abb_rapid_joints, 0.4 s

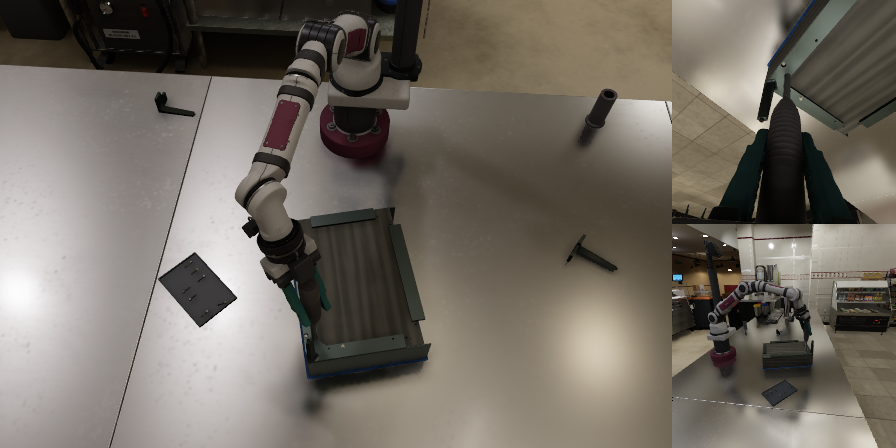R joints 12 48 54 1 78 -87, 584 -34 218, 29 31 -91, -72 69 0, 32. Camera 981 36 1108, -54 -5 -84, -8 100 0
MoveAbsJ [11.9,48.5,53.5,1.1,78.1,-87.3], vmax, fine, tool0;
g_MoveTo 32.4;

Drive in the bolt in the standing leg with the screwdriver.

MoveAbsJ [11.8,48.6,53.9,1.0,77.5,-87.1], vmax, fine, tool0;
g_MoveTo 0.3;
